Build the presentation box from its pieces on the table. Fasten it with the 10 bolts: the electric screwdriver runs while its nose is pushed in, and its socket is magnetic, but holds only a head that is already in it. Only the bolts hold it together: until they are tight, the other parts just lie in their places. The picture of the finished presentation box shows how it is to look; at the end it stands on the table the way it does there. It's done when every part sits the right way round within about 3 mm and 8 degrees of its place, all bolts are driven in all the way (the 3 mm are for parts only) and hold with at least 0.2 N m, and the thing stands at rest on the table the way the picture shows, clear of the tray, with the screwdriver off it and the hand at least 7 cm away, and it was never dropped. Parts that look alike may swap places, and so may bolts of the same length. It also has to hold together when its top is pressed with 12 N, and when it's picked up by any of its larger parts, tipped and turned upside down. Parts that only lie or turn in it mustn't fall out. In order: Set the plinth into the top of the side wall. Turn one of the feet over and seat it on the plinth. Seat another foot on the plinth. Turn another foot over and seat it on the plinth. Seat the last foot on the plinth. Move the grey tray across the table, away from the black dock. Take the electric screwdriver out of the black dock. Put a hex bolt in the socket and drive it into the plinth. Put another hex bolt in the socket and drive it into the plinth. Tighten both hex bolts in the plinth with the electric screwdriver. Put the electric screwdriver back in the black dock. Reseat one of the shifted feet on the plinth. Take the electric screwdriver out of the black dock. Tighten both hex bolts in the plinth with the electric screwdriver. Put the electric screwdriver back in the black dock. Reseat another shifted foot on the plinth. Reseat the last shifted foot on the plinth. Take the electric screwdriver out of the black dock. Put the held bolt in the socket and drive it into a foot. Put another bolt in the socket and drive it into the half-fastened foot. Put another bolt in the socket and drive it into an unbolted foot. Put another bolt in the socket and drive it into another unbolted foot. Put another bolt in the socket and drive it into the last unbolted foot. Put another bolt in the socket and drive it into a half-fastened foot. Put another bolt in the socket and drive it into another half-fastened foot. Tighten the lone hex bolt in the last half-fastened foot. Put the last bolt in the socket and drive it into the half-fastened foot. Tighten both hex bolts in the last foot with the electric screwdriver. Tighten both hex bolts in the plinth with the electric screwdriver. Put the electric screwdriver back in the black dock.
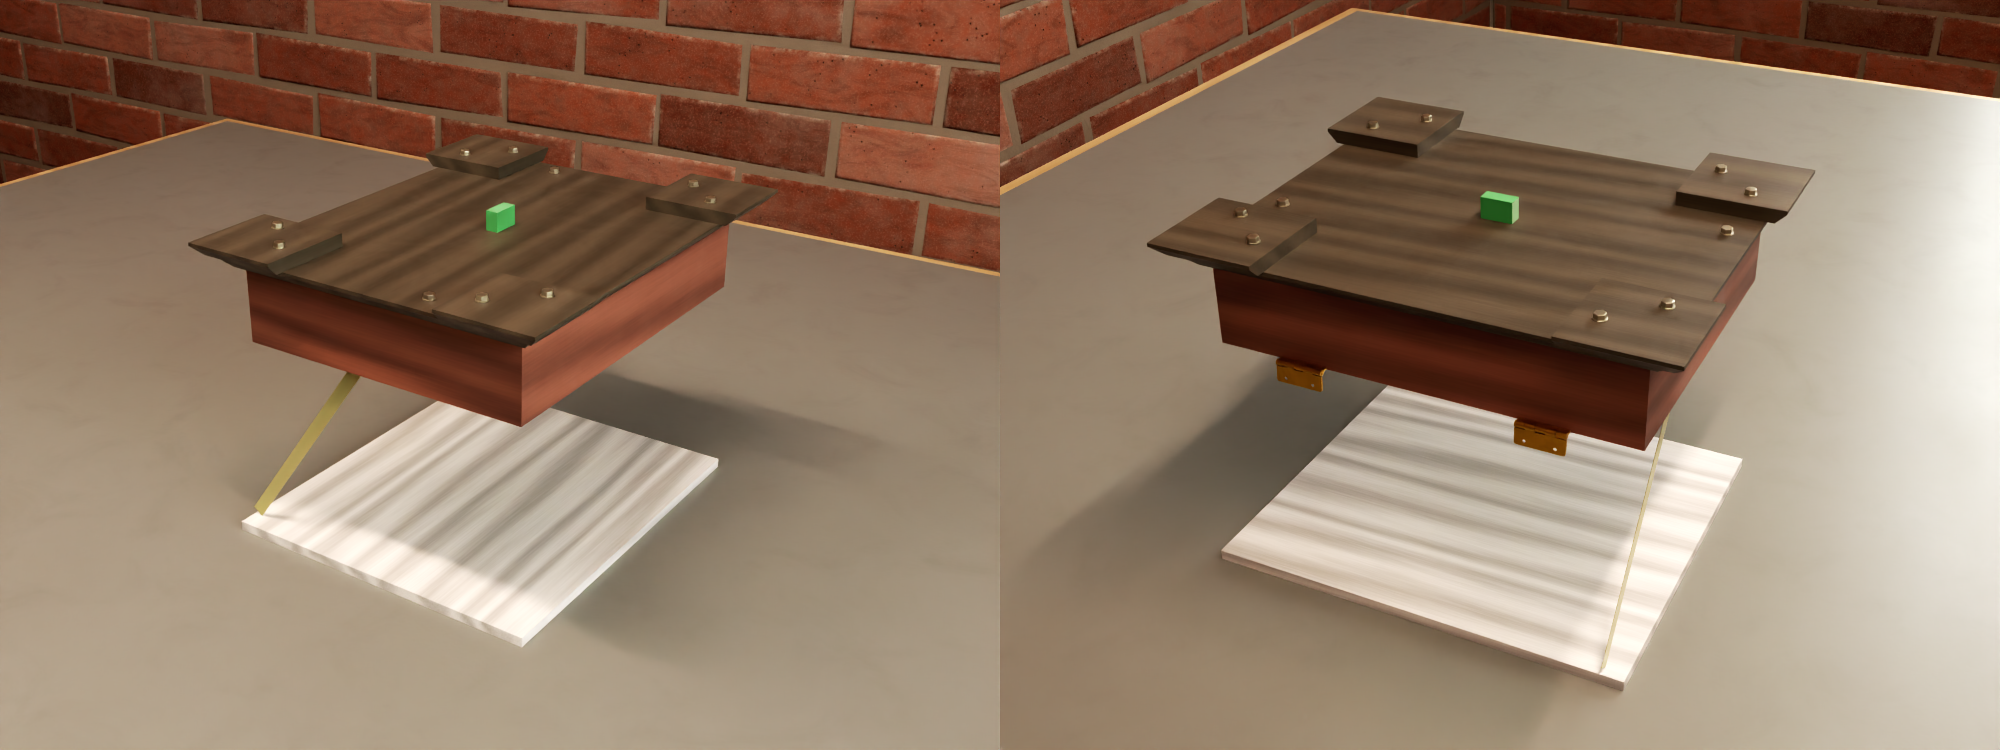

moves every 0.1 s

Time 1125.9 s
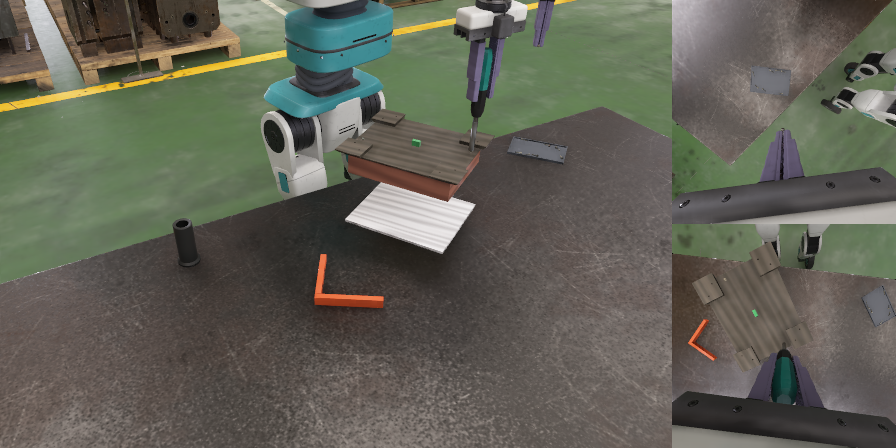C537 R572626522500600500592500540027e498568536 L635640637500600501401500515002e621593707

R499502500500528500500
R499502500500528501500
R499502500501527501500
R499501501501527500500
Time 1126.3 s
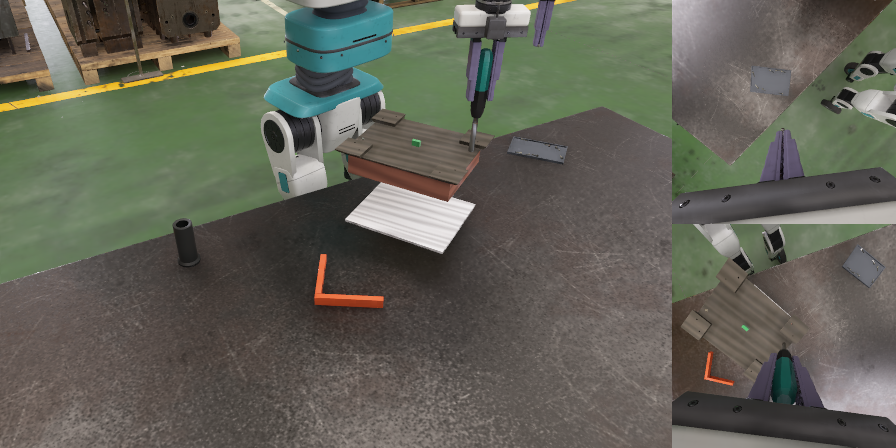C537 R572627521500600500600500499027e498568536 L635640637500600501401500515002e621593707

R499499501500527500500
R499499501500527500500
R499500501500524500500
R499501501501519500500
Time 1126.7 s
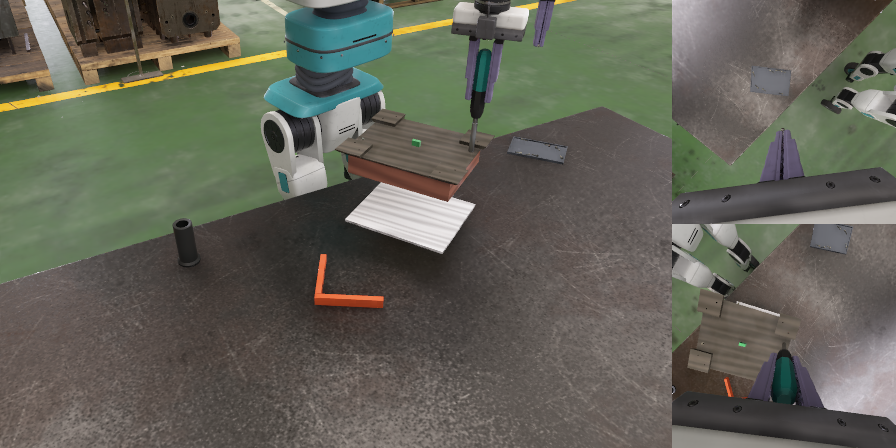C537 R571627521500600499592499460027e497568536 L635640637500600501401500515002e621593707

R499501500501512500500
hold
hold
hold
hold
